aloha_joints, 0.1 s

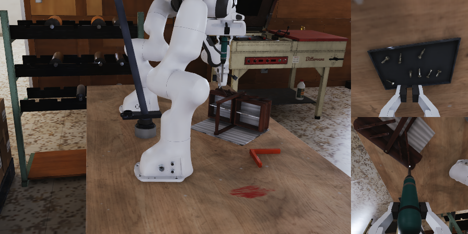R joints 35 16 25 88 -7 77 -15, 421 170 402, 1 0 -100, -97 26 -1, 31. L joints -54 36 27 120 -31 31 -193, 575 601 44, -1 -1 -100, -15 -99 1, 9. Camera -231 -1581 674, 22 91 -34, 98 -22 3
[-0.945, 0.634, 0.474, 2.094, -0.544, 0.540, -3.369, 0.11, 0.605, 0.283, 0.432, 1.542, -0.125, 1.346, -0.255, 0.38]

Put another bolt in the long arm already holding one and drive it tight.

[-0.936, 0.637, 0.464, 2.098, -0.553, 0.527, -3.352, 0.12, 0.605, 0.283, 0.433, 1.539, -0.125, 1.349, -0.255, 0.00]
